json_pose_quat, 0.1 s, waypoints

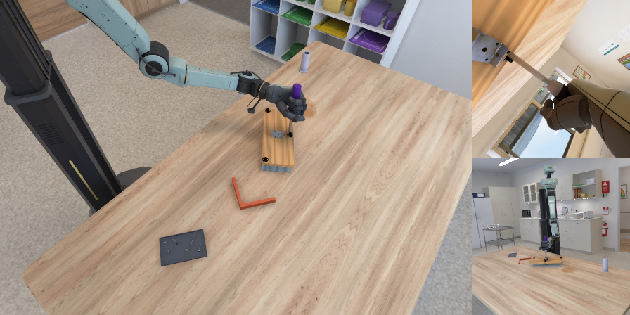R 717 -332 205, 6 -100 -1, 100 6 -6, 0, tips 44 76 123, 27 49 77, 7 48 77, -14 45 71. Base. Camera 229 -986 945, 21 59 -78, 94 -34 0
{"arm": {"position": [0.717, -0.332, 0.205], "rotation": [0.497, 0.472, 0.530, -0.498], "gripper": 0.000, "thumb": [0.044, 0.076, 0.123], "index": [0.027, 0.049, 0.077], "middle": [0.007, 0.048, 0.077], "ring": [-0.014, 0.045, 0.071]}, "base": [0.000, 0.000, 0.000]}

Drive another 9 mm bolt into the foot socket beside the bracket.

{"arm": {"position": [0.717, -0.332, 0.201], "rotation": [0.496, 0.472, 0.532, -0.498], "thumb": [0.044, 0.077, 0.123], "index": [0.028, 0.056, 0.069], "middle": [0.006, 0.055, 0.073], "ring": [-0.014, 0.046, 0.068]}}
